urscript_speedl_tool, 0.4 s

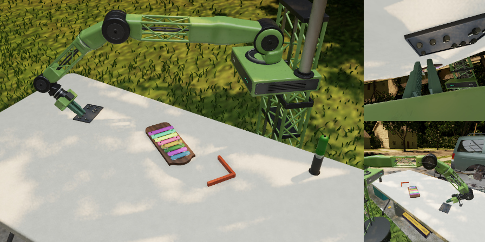R -481 1088 1536, 73 64 -23, 30 0 95, 14. Base. Camera 1123, 1 59 81, 100 -1 0

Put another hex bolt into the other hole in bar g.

speedl(in_tool([0.017, 0.001, 0.002, 0.00, 0.00, 0.00]), a=5)
rq_move(220)
set_base([0.000, 0.000, 0.000])
